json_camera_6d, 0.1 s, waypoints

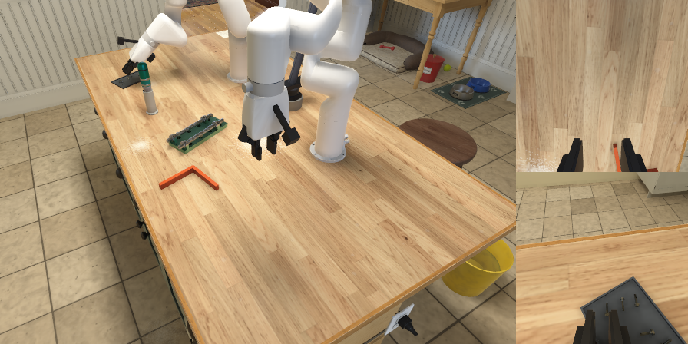R -571 -458 1578, -69 66 28, -33 -63 70, 12. L 15 -60 835, -1 76 66, -83 36 -43, 34. Camera 771, 0 -76 -66
{"right": {"position": [-0.571, -0.458, 1.578], "rotation": [-0.642, -0.397, -0.656, -0.326, -0.633, 0.702], "gripper": 0.012}, "left": {"position": [0.015, -0.060, 0.835], "rotation": [0.558, 0.547, -0.624, -0.830, 0.361, -0.425], "gripper": 0.034}}

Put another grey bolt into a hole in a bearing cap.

{"right": {"position": [-0.581, -0.446, 1.591], "rotation": [-0.637, -0.423, -0.645, -0.310, -0.625, 0.716], "gripper": 0.012}, "left": {"position": [0.015, -0.060, 0.834], "rotation": [0.558, 0.548, -0.623, -0.830, 0.361, -0.425], "gripper": 0.034}}
